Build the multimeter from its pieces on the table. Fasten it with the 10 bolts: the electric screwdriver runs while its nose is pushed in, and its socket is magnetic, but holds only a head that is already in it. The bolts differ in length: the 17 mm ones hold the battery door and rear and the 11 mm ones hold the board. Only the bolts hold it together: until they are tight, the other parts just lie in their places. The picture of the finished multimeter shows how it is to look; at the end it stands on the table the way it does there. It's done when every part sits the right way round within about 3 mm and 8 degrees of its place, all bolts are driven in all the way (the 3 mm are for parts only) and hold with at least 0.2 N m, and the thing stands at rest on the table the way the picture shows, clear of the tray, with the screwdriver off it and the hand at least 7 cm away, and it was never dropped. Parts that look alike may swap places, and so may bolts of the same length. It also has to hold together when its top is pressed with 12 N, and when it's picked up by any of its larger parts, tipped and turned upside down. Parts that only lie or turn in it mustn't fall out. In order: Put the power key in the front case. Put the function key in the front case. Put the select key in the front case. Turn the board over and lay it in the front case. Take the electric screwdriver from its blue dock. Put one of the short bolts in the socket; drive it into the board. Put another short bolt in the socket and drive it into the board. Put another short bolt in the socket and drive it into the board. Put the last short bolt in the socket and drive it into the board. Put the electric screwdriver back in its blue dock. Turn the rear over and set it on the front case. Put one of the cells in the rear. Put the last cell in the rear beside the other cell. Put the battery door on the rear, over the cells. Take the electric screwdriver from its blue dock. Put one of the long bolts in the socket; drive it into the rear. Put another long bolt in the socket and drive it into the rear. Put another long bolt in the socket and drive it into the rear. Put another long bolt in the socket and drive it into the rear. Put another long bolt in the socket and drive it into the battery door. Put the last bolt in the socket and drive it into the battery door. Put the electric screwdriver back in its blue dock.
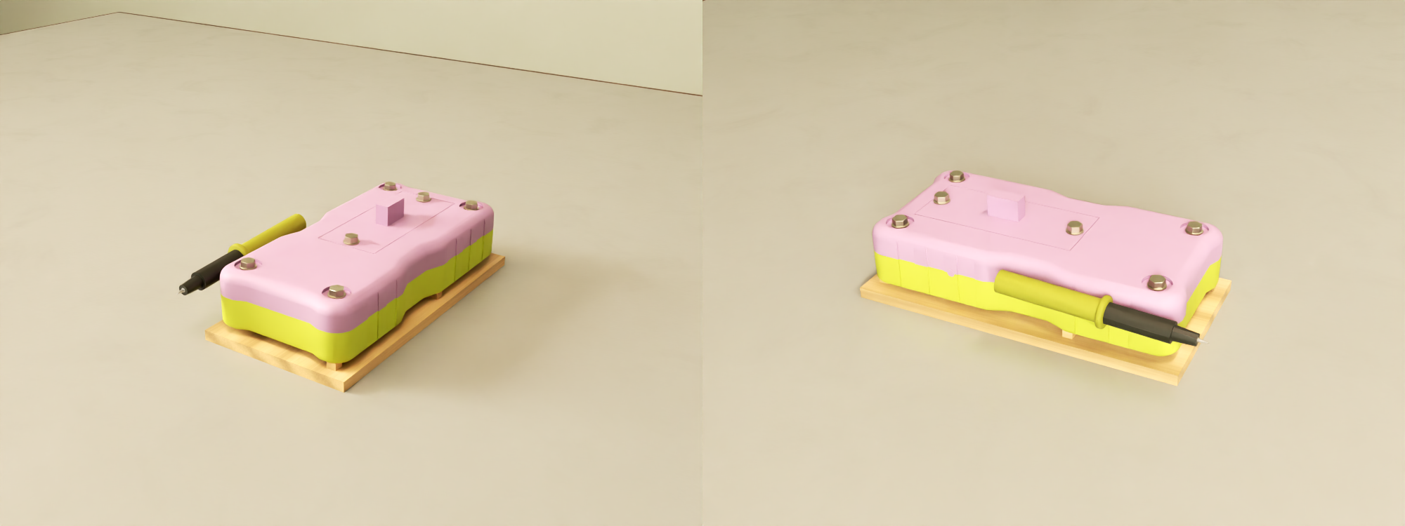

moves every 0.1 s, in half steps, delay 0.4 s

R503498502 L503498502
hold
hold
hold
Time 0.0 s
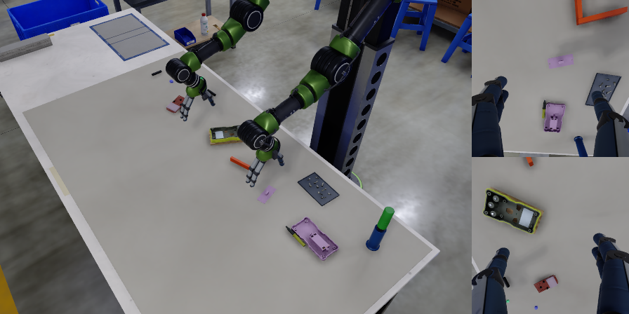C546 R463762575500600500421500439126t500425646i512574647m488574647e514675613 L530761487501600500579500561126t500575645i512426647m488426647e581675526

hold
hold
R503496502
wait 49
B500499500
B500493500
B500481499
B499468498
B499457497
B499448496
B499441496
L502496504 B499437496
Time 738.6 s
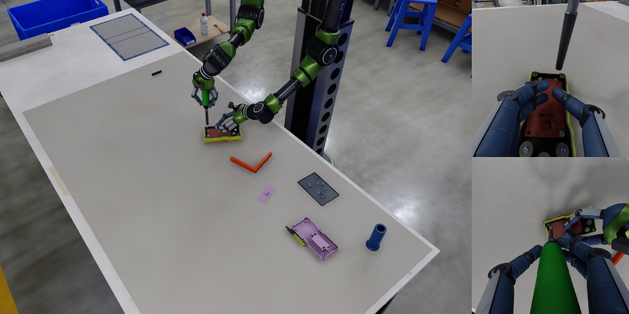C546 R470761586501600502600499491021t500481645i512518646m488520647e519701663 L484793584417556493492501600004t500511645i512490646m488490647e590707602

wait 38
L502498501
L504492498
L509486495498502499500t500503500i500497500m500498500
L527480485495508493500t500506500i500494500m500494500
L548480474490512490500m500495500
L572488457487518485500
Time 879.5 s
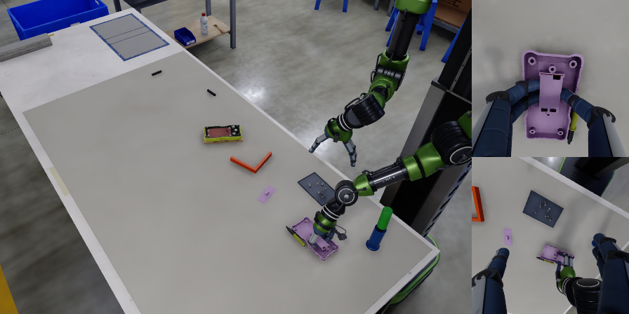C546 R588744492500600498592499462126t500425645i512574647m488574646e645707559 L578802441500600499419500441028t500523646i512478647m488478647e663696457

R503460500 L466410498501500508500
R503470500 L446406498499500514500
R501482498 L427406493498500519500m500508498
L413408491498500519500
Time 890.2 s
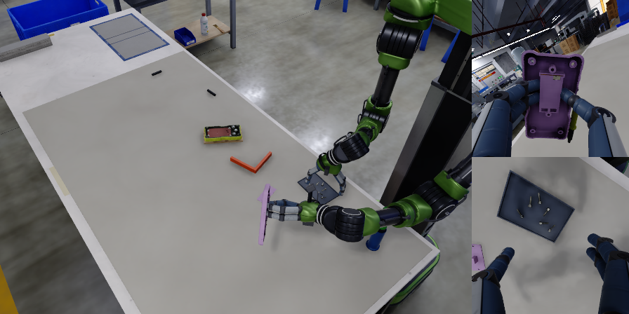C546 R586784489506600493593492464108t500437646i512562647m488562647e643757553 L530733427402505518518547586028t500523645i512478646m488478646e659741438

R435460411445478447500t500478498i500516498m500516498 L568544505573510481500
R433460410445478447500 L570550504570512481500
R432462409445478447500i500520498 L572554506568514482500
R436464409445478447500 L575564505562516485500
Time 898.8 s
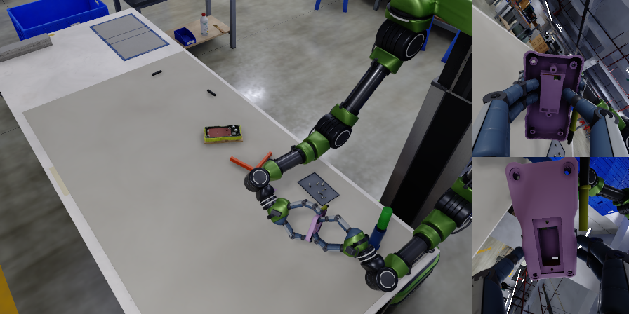C546 R565763432589499454529424557079t500451645i512547647m488547647e591737516 L571763428412501548531424557036t500527646i512474647m488474646e681751441

L523496490
hold
hold
hold
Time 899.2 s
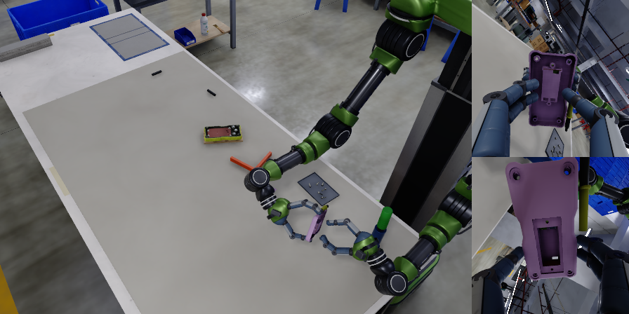C546 R565763432589499454529424557079t500451645i512547647m488547647e591737516 L578763425412501548530424557036t500527646i512474647m488474646e685753442

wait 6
R497500510504502501500
R490500523509506502500
R476504547516512505500
R466508570523518506500
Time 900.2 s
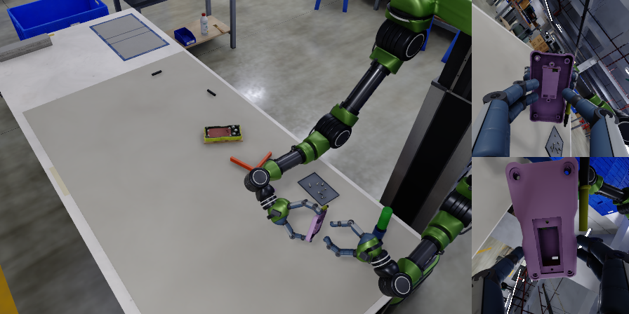C546 R565763432589499454529424557079t500451645i512547647m488547647e591737516 L579763424412501548530424557036t500527646i512474647m488474646e685753442

R454512588528522507500
R450516596531522506500
R449516595531524509500
R451516591532524507500
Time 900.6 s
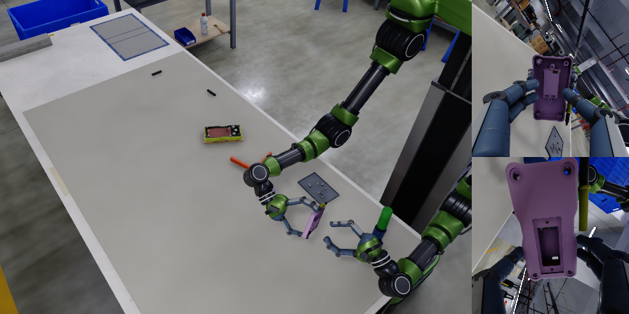C546 R561764438585505448534420549079t500451645i512547647m488547647e593740520 L579763424412501548531424557036t500527646i512474647m488474646e685753442

R451512591534524509500
R450510590534524509500
R447510590534524509500
R446512595532524507500
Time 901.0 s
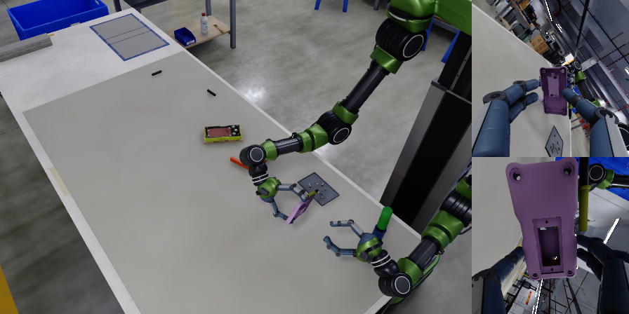C546 R552767454576519438544414528079t500451645i512547647m488547647e596744529 L579763424412501548530424557036t500527646i512474647m488474646e685753442

R448512599532524507500
R448512602534524509500
R451510601534524509500
R452508600534522509500
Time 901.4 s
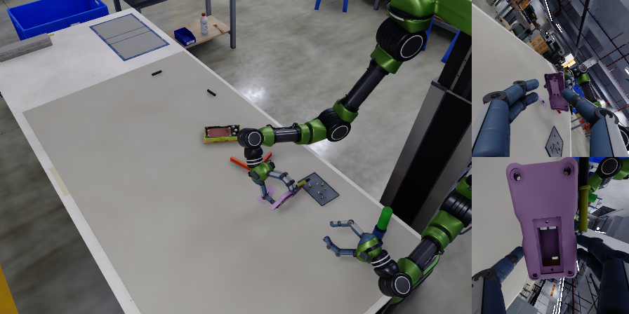C546 R542770470565536433550414503079t500451645i512547647m488547647e596745534 L579763424412501548530424557036t500527646i512474647m488474646e685753442

R452508594534522509500
R452508590534524509500
R452508590534524509500
R451508591534524509500
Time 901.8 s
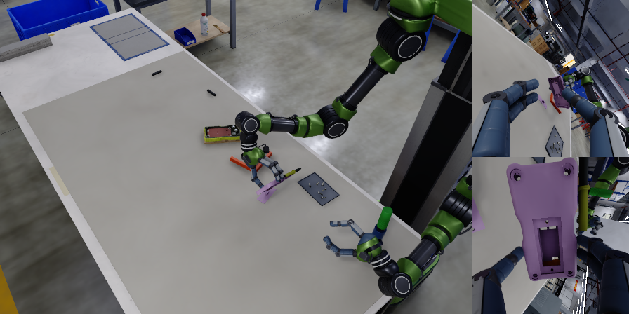C546 R533772488553552433553418478079t500451645i512547647m488547647e595746539 L579763424412501548530424557036t500527646i512474647m488474646e685753442

R451506591534524509500
R450506590533524510500
R448508592533524510500
R449512595534524509500
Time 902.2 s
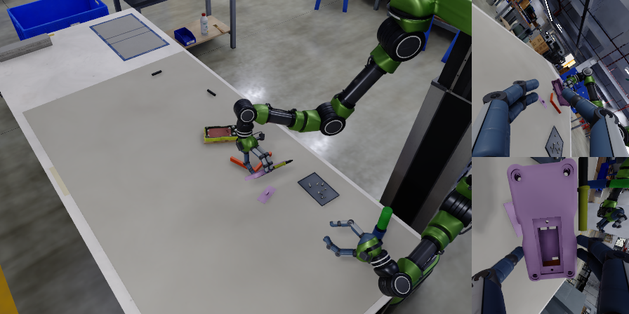C546 R524775504541567438552427455079t500451645i512547647m488547647e593745542 L579763424412501548530424557036t500527646i512474647m488474646e685753442

R449516597534524509500
R449518597534524509500
R449516595534524509500
R450514590534524509500
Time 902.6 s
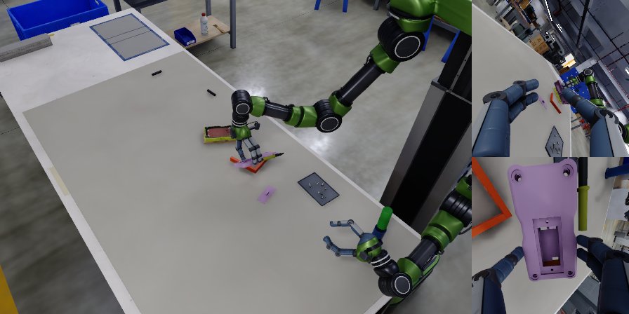C546 R514777520528580447547441435079t500451646i512547647m488547647e590743545 L579763424412501548530424557036t500527646i512474647m488474646e685753442

R450512590534526509500
R450510590534526509500
R450508593534526509500
R450508593534524509500
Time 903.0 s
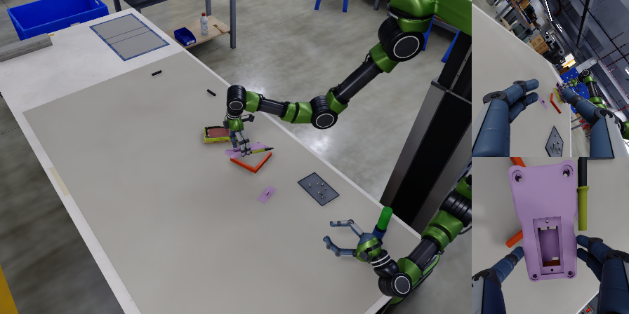C546 R505780538517590461538457418079t500451646i512547647m488547647e586741547 L579763424412501548530424557036t500527646i512474647m488474646e685753442

R450508593534524509500
R447510590533524510500
R451514581531522509500
R460522568527518508500
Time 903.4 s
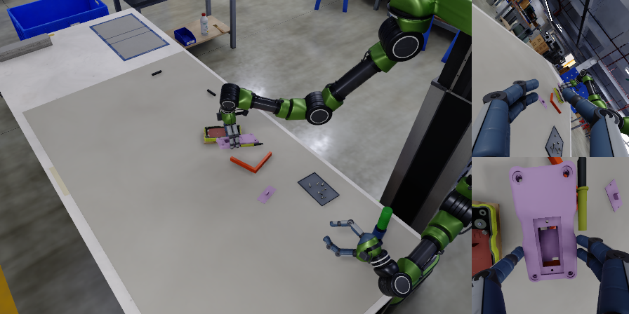C546 R495782554508597478526476406079t500451646i512547647m488547647e581737549 L579763424412501548530424557036t500527646i512474647m488474646e685753442

R474524546519512505500
R487524526512508504500m500489499
R497514510t500511499i500496500m500488499
hold
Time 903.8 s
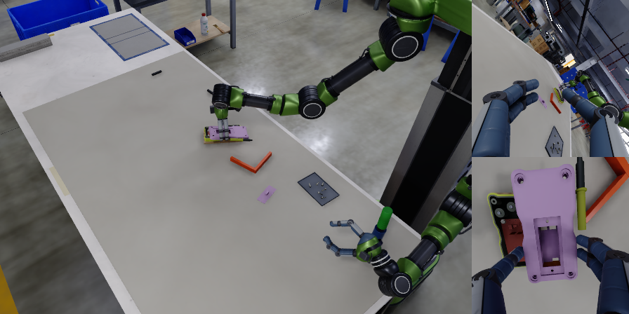C546 R486785570502600495514495401078t500452646i512546647m488548647e574731551 L579763424412501548530424557036t500527646i512474647m488474646e685753442

Rt500512498i500491499m500489499
Rt500495501i500501500m500503501
R503498500t500493501
hold
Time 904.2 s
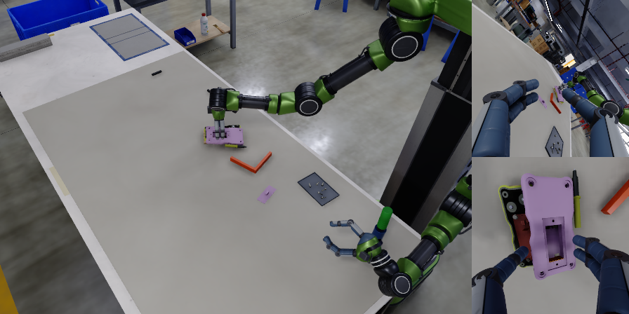C546 R484789573500600500510500401061t500462645i512541647m488539646e572729552 L579763424412501548530424557036t500527646i512474647m488474646e685753442

Rt500497500
hold
R503496500
hold
